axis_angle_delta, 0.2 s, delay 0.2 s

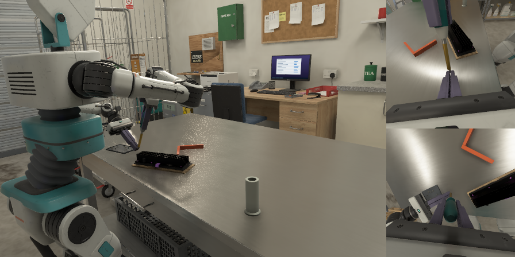R 449 27 161, 0 41 -91, -54 -76 -35, 30. L 449 98 37, 0 -73 -68, -100 0 0, 2. Base. Camera -490 -983 472, 77 59 -25, 59 -80 -6

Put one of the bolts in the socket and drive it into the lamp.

right position: 0.0 0.3 0.1; rotation: -0.89 -0.46 -0.03 0.1; gripper: 0.0
left position: 0.0 -0.1 0.1; rotation: -1.00 0.00 -0.05 0.3; gripper: 0.0
base: 0.0 0.0 0.0
